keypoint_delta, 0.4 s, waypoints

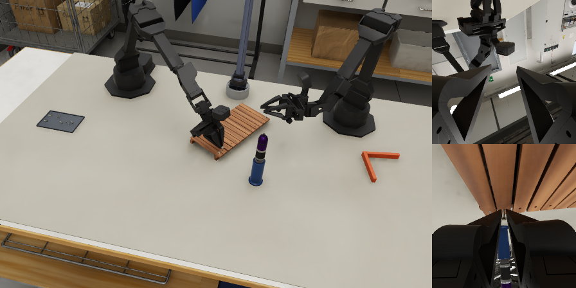R 52 846 888, 47 80 -37, 67 -5 74, 6. L 191 691 908, -99 -1 -13, 13 -26 -96, 36. Camera 887, 3 69 73, 100 -4 0

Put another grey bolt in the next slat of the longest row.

R501497498503500504497500497 L500500500500500500500500500
